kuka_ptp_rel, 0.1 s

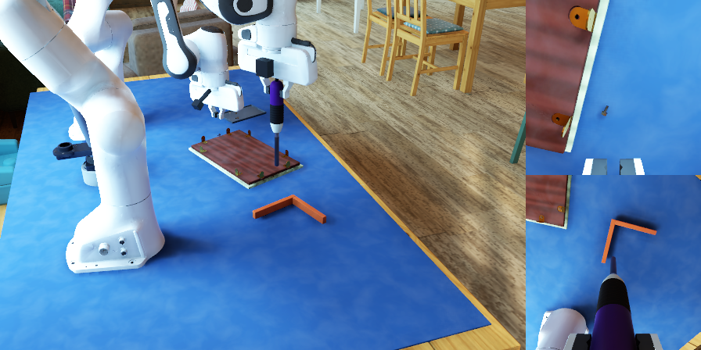R joints 4 -33 -1 150 -1 63 -29, 424 -341 333, -1 0 -100, 54 -84 0, 31. L joints 46 8 -16 160 10 12 -122, 392 185 71, 0 0 -100, -61 79 0, 9. Camera 60 -1442 758, 25 84 -49, 96 -29 -2

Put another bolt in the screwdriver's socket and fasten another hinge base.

R: GRIP(0.4)
L: PTP_REL {A1 -0.97, A2 0.49, A3 1.40, A4 0.02, A5 -0.01, A6 -0.58, A7 -3.81}
L: GRIP(9.5)
